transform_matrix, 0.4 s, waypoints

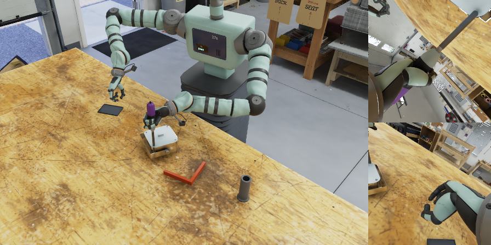R 504 -248 139, 3 34 -94, 100 -8 0, 4, tips 15 27 90, 15 52 91, 5 36 62. L 652 42 206, 98 20 -9, -20 98 5, 0, tips 30 -55 86, 16 -30 59, 5 -29 59. Base. Camera 1424 748 1026, -65 -45 -61, -56 83 0
right matrix: 0.078 0.997 0.028 0.504 0.936 -0.083 0.342 -0.248 0.343 -0.001 -0.939 0.139; gripper: 0.004; thumb: 0.015 0.027 0.090; index: 0.015 0.052 0.091; middle: 0.005 0.036 0.062
left matrix: -0.102 -0.196 0.975 0.652 0.028 0.979 0.200 0.042 -0.994 0.048 -0.095 0.206; gripper: 0.000; thumb: 0.030 -0.055 0.086; index: 0.016 -0.030 0.059; middle: 0.005 -0.029 0.059
base: 0.000 0.000 0.000

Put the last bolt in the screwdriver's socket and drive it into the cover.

right matrix: 0.077 0.997 0.027 0.504 0.936 -0.081 0.342 -0.248 0.343 -0.001 -0.939 0.139; thumb: 0.015 0.028 0.090
left matrix: -0.097 -0.196 0.976 0.653 0.028 0.979 0.200 0.042 -0.995 0.047 -0.089 0.202; thumb: 0.029 -0.061 0.081; index: 0.019 -0.039 0.044; middle: 0.005 -0.038 0.048
